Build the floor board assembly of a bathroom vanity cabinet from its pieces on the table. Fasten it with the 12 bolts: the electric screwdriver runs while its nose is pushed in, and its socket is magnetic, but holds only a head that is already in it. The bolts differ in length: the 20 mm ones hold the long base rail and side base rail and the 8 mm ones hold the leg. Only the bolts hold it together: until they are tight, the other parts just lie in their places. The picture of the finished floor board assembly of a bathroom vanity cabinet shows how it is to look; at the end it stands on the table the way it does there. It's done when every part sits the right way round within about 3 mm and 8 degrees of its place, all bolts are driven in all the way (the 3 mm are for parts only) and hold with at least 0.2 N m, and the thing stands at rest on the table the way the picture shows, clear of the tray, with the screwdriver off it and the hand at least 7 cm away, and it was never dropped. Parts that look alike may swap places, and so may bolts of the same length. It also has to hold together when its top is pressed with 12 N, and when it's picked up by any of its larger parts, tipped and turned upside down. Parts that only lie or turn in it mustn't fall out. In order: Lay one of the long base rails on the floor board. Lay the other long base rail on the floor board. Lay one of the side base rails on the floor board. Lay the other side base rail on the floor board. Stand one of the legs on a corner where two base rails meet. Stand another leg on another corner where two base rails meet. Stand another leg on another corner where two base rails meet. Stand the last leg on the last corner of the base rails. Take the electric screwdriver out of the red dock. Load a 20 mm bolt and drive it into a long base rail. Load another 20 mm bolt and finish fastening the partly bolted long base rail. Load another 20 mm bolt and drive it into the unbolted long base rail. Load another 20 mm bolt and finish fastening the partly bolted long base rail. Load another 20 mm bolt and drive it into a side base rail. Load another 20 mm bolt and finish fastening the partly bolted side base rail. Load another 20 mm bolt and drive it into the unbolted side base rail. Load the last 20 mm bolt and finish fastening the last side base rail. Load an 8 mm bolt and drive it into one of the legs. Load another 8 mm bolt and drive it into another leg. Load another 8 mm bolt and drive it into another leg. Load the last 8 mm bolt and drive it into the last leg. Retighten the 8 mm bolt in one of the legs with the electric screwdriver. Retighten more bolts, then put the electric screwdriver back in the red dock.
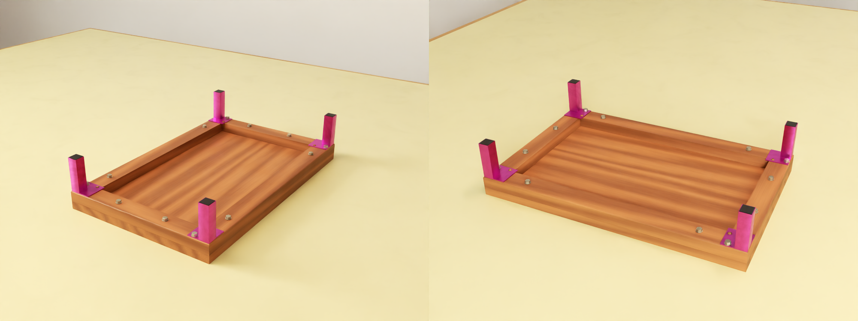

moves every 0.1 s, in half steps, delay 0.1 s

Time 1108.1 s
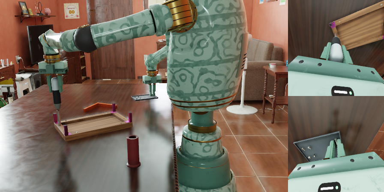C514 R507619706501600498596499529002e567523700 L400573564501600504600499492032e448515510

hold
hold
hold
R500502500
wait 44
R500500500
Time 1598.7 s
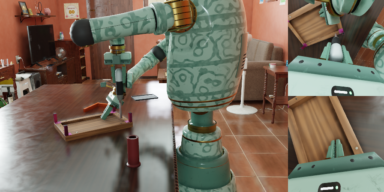C514 R444616591445582483470500595004e516547656 L469566568501600504600499492032e449509499

hold
hold
hold
hold
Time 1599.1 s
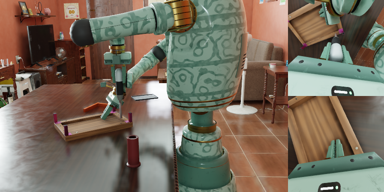C514 R444616591445582483470500595004e516547656 L469566568501600504600499492032e449509499

hold
hold
hold
hold
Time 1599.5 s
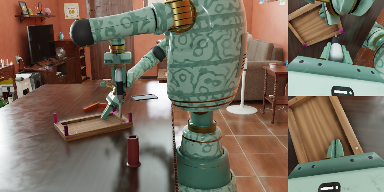C514 R444616591445582483470500595004e516547656 L469566568501600504600499492032e449509499

hold
hold
hold
hold
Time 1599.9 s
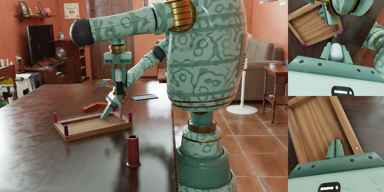C514 R444616591445582483470500595004e516547656 L469566568501600504600499492032e449509499

hold
hold
hold
hold
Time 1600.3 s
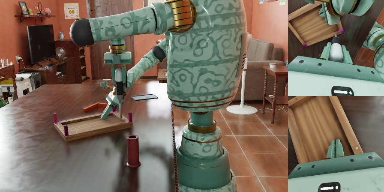C514 R444616591445582483470500595004e516547656 L469566568501600504600499492032e449509499

hold
hold
hold
hold
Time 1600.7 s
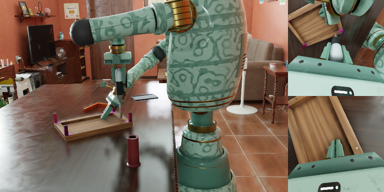C514 R444616591445582483470500595004e516547656 L469566568501600504600499492032e449509499

hold
hold
hold
hold
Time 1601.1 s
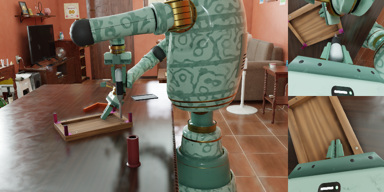C514 R444616591445582483470500595004e516547656 L469566568501600504600499492032e449509499

hold
hold
hold
hold
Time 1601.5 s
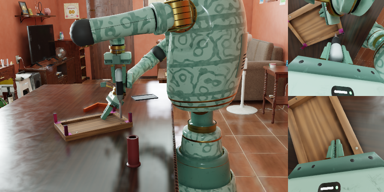C514 R444616591445582483470500595004e516547656 L469566568501600504600499492032e449509499

hold
hold
hold
hold
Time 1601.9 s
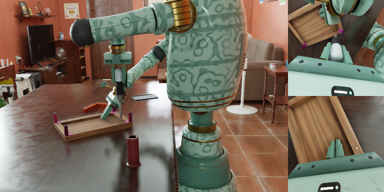C514 R444616591445582483470500595004e516547656 L469566568501600504600499492032e449509499

hold
hold
hold
hold
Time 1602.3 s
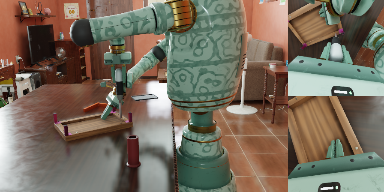C514 R444616591445582483470500595004e516547656 L469566568501600504600499492032e449509499

hold
hold
hold
hold
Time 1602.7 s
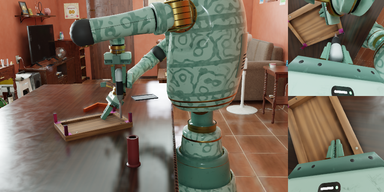C514 R444616591445582483470500595004e516547656 L469566568501600504600499492032e449509499

hold
hold
hold
hold
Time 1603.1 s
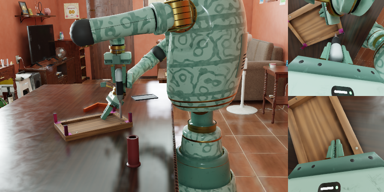C514 R444616591445582483470500595004e516547656 L469566568501600504600499492032e449509499

hold
hold
hold
hold
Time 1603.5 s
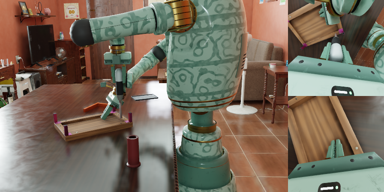C514 R444616591445582483470500595004e516547656 L469566568501600504600499492032e449509499

hold
hold
hold
hold
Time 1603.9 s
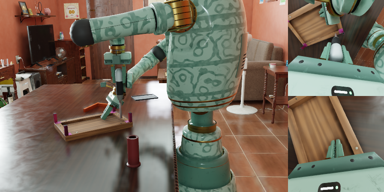C514 R444616591445582483470500595004e516547656 L469566568501600504600499492032e449509499

hold
hold
hold
hold
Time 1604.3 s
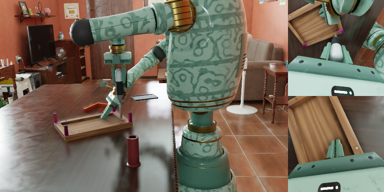C514 R444616591445582483470500595004e516547656 L469566568501600504600499492032e449509499

hold
hold
hold
hold
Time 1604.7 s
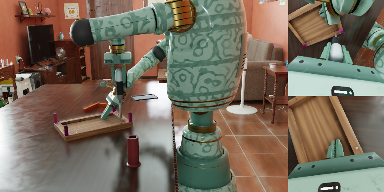C514 R444616591445582483470500595004e516547656 L469566568501600504600499492032e449509499

hold
hold
hold
hold
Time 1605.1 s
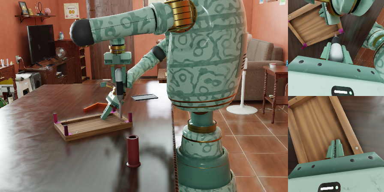C514 R444616591445582483470500595004e516547656 L469566568501600504600499492032e449509499

hold
hold
hold
hold
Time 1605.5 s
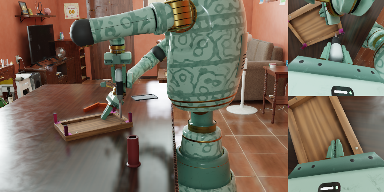C514 R444616591445582483470500595004e516547656 L469566568501600504600499492032e449509499

hold
hold
hold
hold
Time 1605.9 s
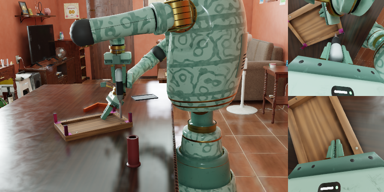C514 R444616591445582483470500595004e516547656 L469566568501600504600499492032e449509499

hold
hold
hold
hold
